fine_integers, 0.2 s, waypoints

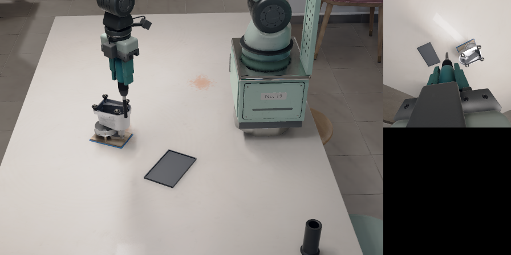R 427 190 285, 0 0 -100, 75 -66 0, 35. Camera 282 1589 1091, -3 -82 -57, -100 4 -1
42684,19032,28485,-28549,-13007,-1,3464

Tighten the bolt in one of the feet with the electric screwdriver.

45319,14731,28885,-29318,-11400,-43,0
